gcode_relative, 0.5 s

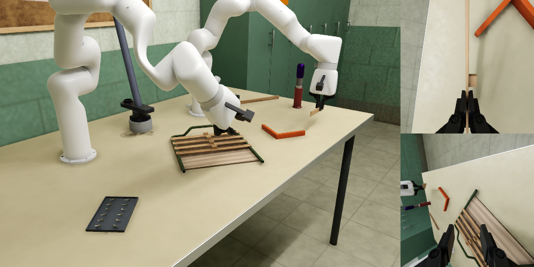R 554 -54 170, 0 70 -71, 0 -71 -70, 44. L 577 523 98, 0 -18 -98, -98 -22 4, 3. Camera 1128 -812 512, -64 68 -37, 73 68 -2

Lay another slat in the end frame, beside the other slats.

T1 G91 G1 X2.1 Y6.4 Z-1.5 A0.5 B0.1 C0.2 S43.5
T2 G91 G1 X-27.1 Y-108.7 Z8.0 A-6.7 B5.0 C15.8 S0.0
